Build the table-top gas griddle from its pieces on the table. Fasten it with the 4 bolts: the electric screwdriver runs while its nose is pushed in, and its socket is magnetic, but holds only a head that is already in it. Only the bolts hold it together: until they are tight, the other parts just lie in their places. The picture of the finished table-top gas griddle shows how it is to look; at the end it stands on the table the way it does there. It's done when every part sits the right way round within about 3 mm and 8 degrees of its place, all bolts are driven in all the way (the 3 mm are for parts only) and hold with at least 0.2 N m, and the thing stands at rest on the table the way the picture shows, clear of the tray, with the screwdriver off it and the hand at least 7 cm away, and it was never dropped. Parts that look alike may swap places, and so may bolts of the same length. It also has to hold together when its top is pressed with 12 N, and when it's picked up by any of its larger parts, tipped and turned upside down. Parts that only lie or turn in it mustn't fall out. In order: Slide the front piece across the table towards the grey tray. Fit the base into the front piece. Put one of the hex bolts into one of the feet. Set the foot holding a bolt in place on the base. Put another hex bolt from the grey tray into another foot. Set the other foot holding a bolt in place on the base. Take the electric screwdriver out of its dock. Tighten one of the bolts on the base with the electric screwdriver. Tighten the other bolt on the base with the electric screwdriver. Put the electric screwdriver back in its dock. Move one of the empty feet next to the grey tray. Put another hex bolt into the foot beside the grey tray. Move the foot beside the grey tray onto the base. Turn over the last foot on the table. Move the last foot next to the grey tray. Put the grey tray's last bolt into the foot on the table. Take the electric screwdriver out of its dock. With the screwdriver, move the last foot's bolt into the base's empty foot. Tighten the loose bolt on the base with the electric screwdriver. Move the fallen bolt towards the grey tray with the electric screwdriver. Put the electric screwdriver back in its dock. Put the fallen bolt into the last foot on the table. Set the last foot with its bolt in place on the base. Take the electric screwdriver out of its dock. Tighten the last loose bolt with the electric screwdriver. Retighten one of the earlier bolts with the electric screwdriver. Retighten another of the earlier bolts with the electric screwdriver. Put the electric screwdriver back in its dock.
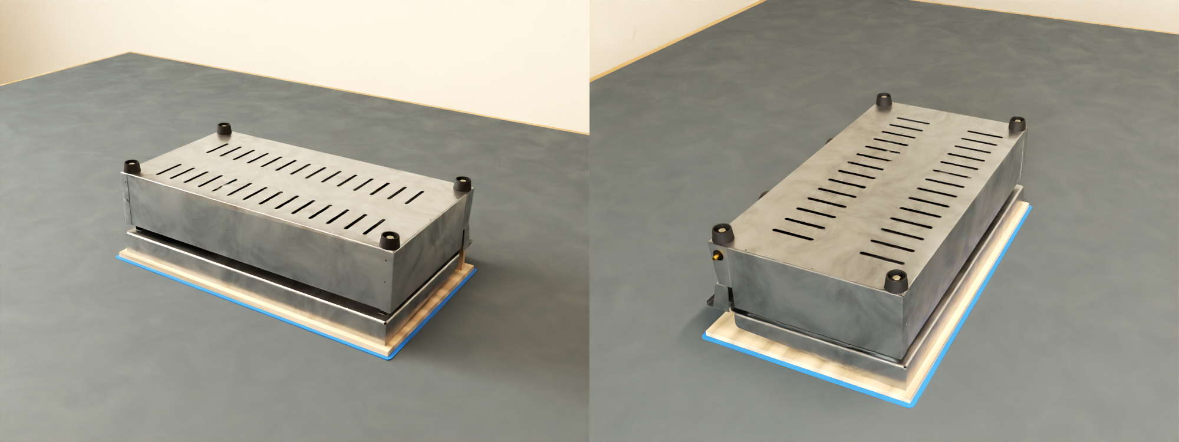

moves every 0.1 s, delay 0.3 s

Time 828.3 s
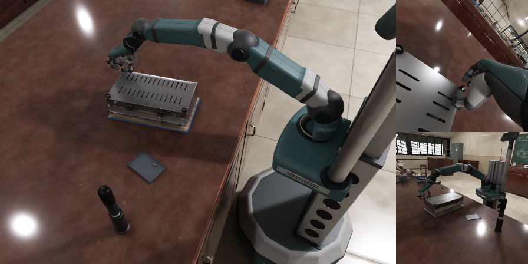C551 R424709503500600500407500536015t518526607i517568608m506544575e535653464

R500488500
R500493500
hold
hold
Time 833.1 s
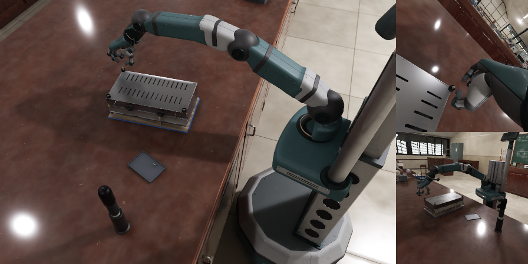C551 R426705508500600500407500538015t518526607i517568608m506544575e536654466

hold
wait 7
R500502498
R499507494500499500500
R498511492
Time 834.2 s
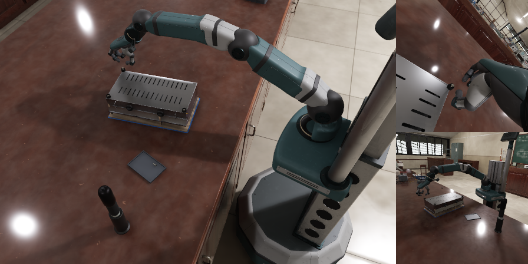C551 R426705508500600500408500538015t518526607i517568608m506544575e536654466

R499512494500499500500
R499512497
R500510498
R500508499
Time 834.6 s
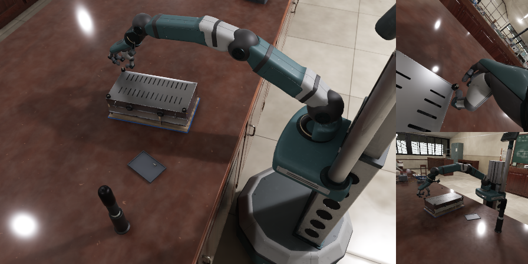C551 R425710506500600500407500537015t518526607i517568608m506544575e536653465

hold
hold
R500501500
hold
